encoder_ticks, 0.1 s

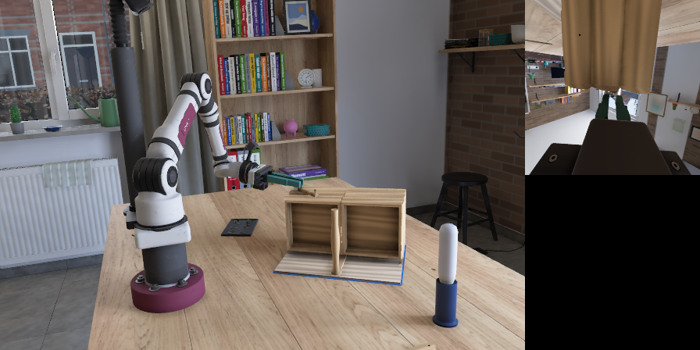R joints -57 47 110 -111 104 -52, 386 155 192, 74 -66 -14, 67 74 4, 12. Camera -18 -1036 523, 24 94 -23, 96 -26 -6
1402,2585,3300,780,3229,1451,12

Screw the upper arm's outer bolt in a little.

1402,2579,3302,781,3229,1447,12
